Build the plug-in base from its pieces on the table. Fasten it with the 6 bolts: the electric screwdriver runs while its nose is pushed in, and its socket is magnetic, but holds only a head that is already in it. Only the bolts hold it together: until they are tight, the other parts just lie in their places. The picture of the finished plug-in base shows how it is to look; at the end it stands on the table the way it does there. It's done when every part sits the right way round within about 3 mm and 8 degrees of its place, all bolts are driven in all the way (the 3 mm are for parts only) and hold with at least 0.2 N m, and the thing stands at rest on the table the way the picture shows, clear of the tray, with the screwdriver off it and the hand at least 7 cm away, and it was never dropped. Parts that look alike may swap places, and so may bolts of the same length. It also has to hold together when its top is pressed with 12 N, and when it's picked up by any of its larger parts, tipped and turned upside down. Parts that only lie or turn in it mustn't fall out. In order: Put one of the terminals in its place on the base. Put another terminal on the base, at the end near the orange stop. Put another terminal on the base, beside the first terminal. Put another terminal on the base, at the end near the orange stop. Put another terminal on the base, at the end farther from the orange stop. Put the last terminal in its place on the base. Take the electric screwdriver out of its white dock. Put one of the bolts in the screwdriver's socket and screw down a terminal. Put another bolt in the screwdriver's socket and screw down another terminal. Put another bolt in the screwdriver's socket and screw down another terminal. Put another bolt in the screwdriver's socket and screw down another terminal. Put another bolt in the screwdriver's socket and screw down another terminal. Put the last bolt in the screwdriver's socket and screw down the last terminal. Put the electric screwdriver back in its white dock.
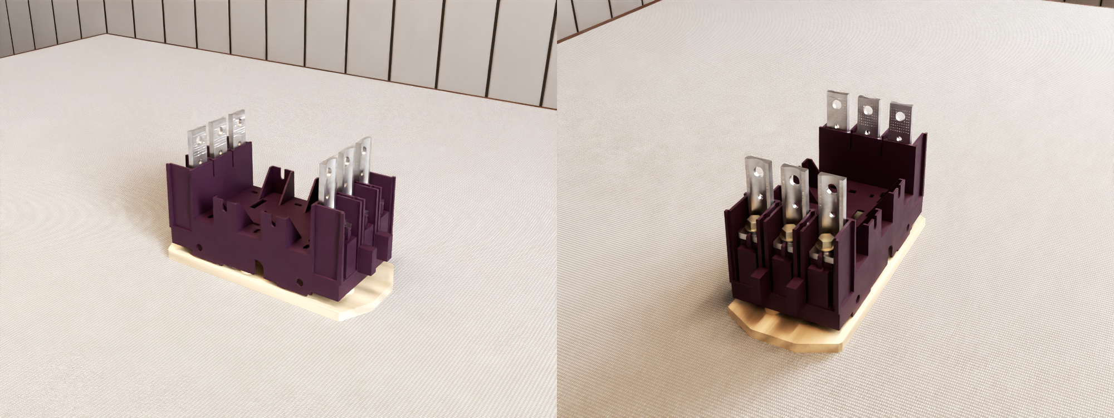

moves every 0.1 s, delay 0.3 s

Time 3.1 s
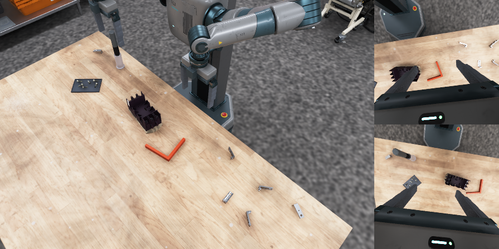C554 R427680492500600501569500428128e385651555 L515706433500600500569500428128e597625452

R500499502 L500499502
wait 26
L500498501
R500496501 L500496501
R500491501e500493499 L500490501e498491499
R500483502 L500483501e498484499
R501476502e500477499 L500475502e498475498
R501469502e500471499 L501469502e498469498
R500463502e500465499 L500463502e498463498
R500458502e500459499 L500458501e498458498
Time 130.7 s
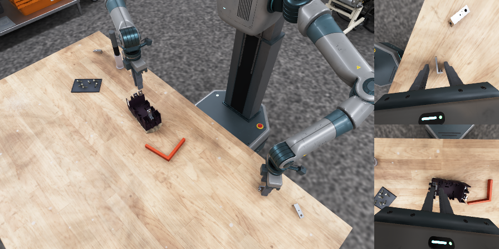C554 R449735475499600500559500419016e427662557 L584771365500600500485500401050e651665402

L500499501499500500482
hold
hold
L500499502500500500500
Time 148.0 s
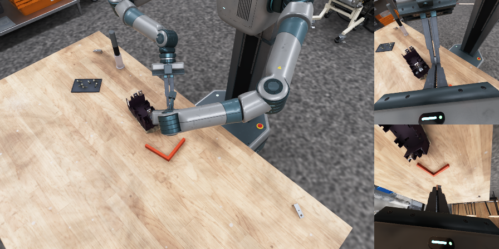C554 R487723435504574433600500505004e433672547 L487727433495567574600500507004e573668402

L501499502500500500511
hold
hold
L501498500
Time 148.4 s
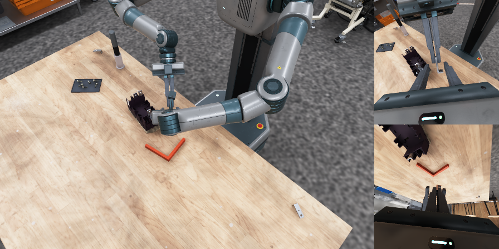C554 R487723435504574433600500506004e433672547 L487727433495567574600500507050e573668402

L501495496
R500499501500501499500 L503490490
R498499503502503498500 L505483481499501501500
R495500505505507496500 L512482472498505504500
R491501508510511494500 L523486465495511509500
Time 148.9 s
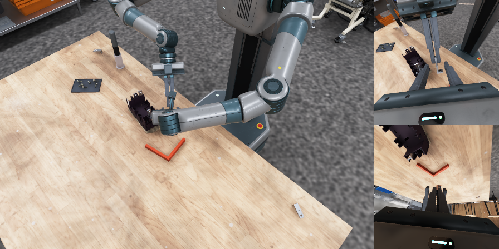C554 R487723435504574433600500506004e433672547 L487726433495567574600500507050e573668402

R486502511515517491500 L535495463493516514500
R482503514520523488500 L544504463491520518500e530495489
R478504516524529486500 L548510465490523520500
R476504518527532486500 L549513467489524520500
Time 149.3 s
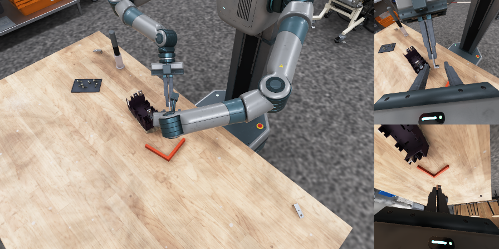C554 R486723436503577436600496500004e433672546 L490722425495568573600504502050e574665401

R475505520528535487500 L549515468489525520500
R474503521528536489500 L549515468489525519500
R475503521527536492500 L549514468489526519500
R477503521525534494500 L549514468489526518500e539500494
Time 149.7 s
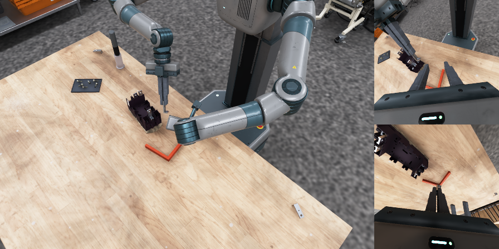C554 R480725440500589455594486471004e434667542 L504724414497575567595523479050e586664397

R481507518522529496500 L549514469489527517500
R486513513516522497500 L548513469490528517500
R491519509511514498500 L548512470490528516500
R496523505 L548512470490528515500
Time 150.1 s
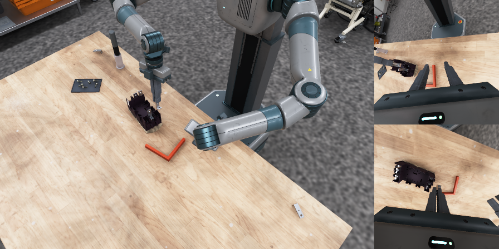C554 R472727446498599484574491434004e437663534 L519729403497581558579538451050e600664395

R499523503502503500500 L549512470489528515500e537498501
R500519502 L549512470489529514500
R500512501 L550513470489529513500
R500507502 L549513469490530512500
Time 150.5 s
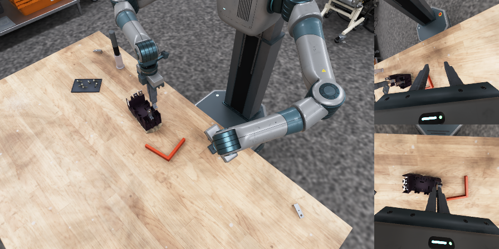C554 R468732449499600500560500420004e440664530 L534734393498587550553543427050e613664394

L549512468490530511500
L549511467490531510500
L549510467490531510500
L548510468490531509500
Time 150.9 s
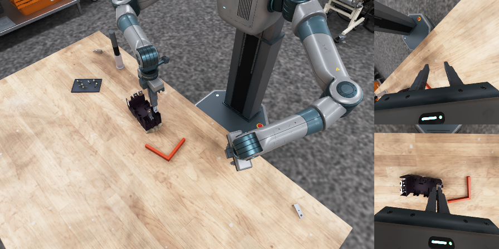C554 R468737449499600500559500419004e440666530 L549738383498592540521539410050e626663395

L549511468490531509500e530495506
R500499501 L549512468490531508500
L550512467490532507500
L549512467490532506500
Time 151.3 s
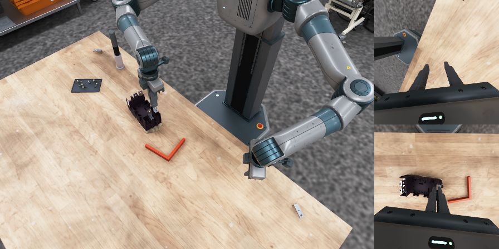C554 R468737449499600500559500419004e440667530 L564742373499595530486530406050e637663397

L549512467490532505500
L550512468490532504500
L550511469490532503500
L548512469489532503500
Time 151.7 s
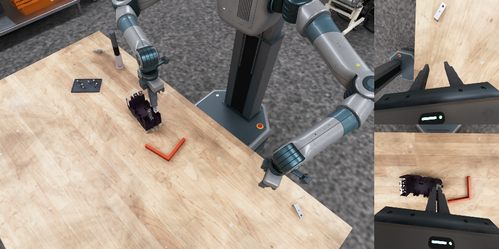C554 R468737449499600500559500419004e440667530 L580746362500598521452518414050e646662399

L545512471490531503500
L541513473491528502500
L533515478493523502500e510499505
L523520485495515501500
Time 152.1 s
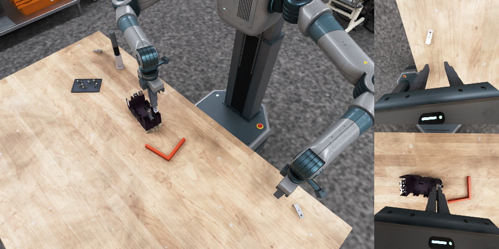C554 R468737449499600500559500419004e440667530 L595750352501599510425507434050e655661403

L513522493497509501500
L506519498498504500500
L502513500
hold
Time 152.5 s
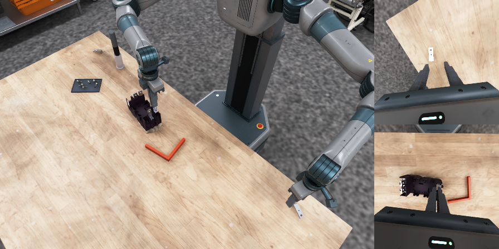C554 R468737449499600500559500419004e440667530 L606755344500600502410501456050e659661405

hold
hold
hold
hold
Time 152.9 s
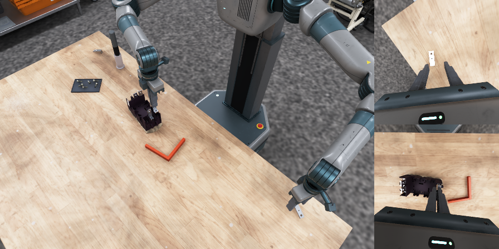C554 R468737449499600500559500419004e440667530 L608761343500600501409500459050e659662405

hold
hold
hold
hold
hold
hold
hold
hold
hold
L500499502
hold
hold
hold
hold
hold
L500498501
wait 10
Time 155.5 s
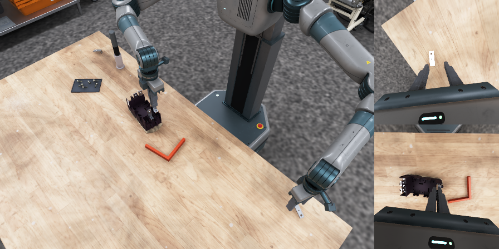C554 R468737449499600500559500419004e440667530 L608761343500600500409500459050e659662405

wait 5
R500500501
R499502501
R500504502
R500505502
R500506502
R500506501
R500506501
R500505501
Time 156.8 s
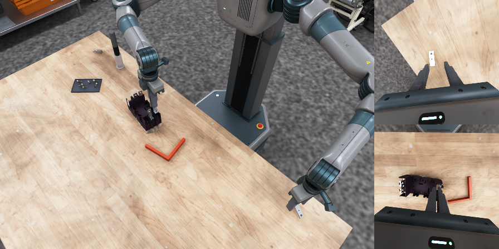C554 R468739449499600500559500419004e440668530 L608761343500600500409500459050e659662405

R499506502
R499506502
R499507502
R499506502
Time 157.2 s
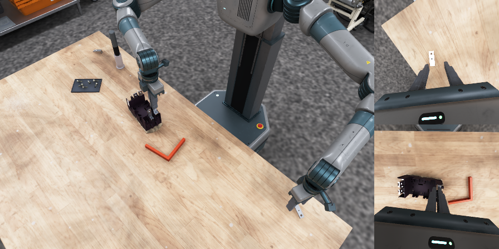C554 R468741449499600500559500419004e441669530 L608761343500600500409500459050e659662405

R499506502
R500505502
R500504502
hold
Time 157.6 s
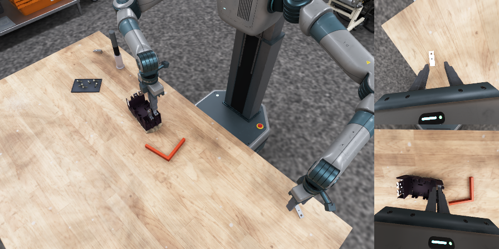C554 R467743449499600500559500419004e441670530 L608761343500600500409500459050e659662405

R501500502
hold
R501499502
R501499502
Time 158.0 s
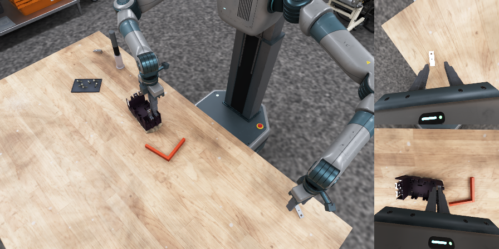C554 R467745449499600500559500419004e441671531 L608761343500600500409500459050e659662405

R501500502
R500500502
R500502502
R500503502
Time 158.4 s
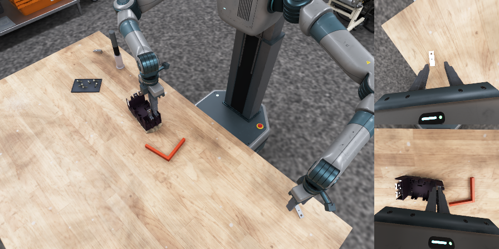C554 R468745450499600500559500419004e441671531 L608761343500600500409500459050e659662405

R500504502
R500504502
R500503502
R500503502
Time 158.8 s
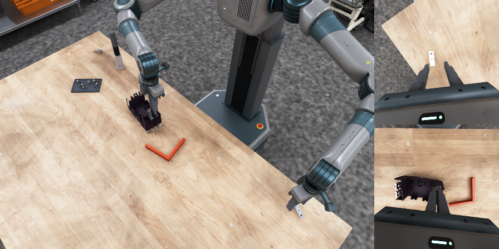C554 R468746450499600499559500419004e441671531 L608761343500600500409500459050e659662405

hold
hold
R500499502
hold
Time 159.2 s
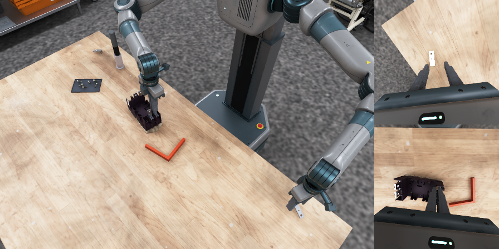C554 R468746450499600499559500419004e441672531 L608761343500600500409500459050e659662405

hold
hold
hold
hold
hold
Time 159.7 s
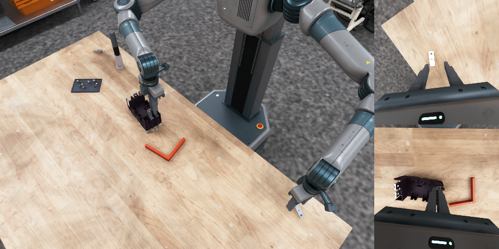C554 R468746450499600499559500419004e441672531 L608761343500600501409500459050e659662405

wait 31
R500499502500500500515
R500499502500500500512 L501500502
L503503503500501500500
R500497501 L507509504
R500493501 L510515504500502500500
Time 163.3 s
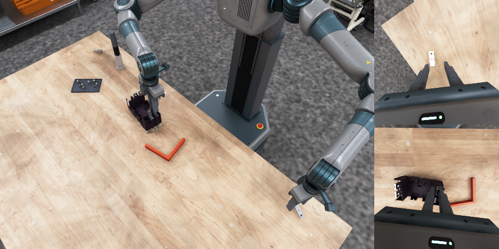C554 R468746450499600499559500419019e441672531 L608761343500600500409500459050e659662405

R500486501 L510519504499502500500
R499478501 L508520504499502500500
R499473501 L504517503
R499472502 L502513503500501500500
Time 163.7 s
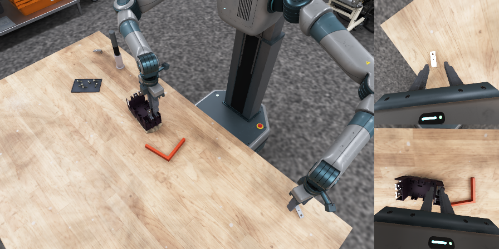C554 R467745450499600500559500419019e441672531 L610764344500600501408500460050e659663405

R500476502 L501508502
R500482501
R501489501
hold
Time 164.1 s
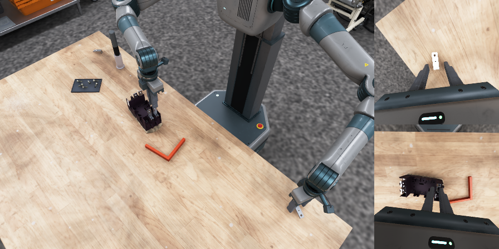C554 R467738450499600499559500419016e440668531 L611770345500600500408500462050e659665405

hold
hold
L500499501500500500460
L500499501500500500460
